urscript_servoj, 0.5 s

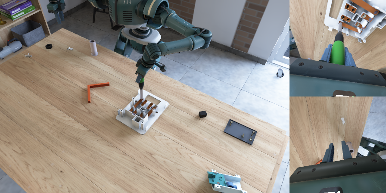R joints 115 76 -92 125 -72 104 127, 328 -311 266, -1 1 -100, -97 -26 0, 24. L joints 72 81 -65 110 -75 85 127, 398 343 184, 5 -33 -94, 99 15 0, 34. Torso joints 340. Base. Camera 1104 867 1027, -55 -38 -75, -57 82 0
servoj([2.0062, 1.3303, -1.6075, 2.1876, -1.2506, 1.8211, 2.2103]) # right
rq_move(199) # right
servoj([1.2512, 1.4203, -1.1396, 1.9144, -1.3045, 1.4868, 2.2157]) # left
rq_move(175) # left
set_torso([0.340])
set_base([0.000, 0.000, 0.0000])

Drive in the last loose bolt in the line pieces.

servoj([2.0061, 1.3247, -1.6074, 2.1837, -1.2494, 1.8222, 2.2122]) # right
servoj([1.2333, 1.4211, -1.1516, 1.9120, -1.3116, 1.4632, 2.2047]) # left
rq_move(255) # left
set_base([0.000, 0.000, -0.0001])
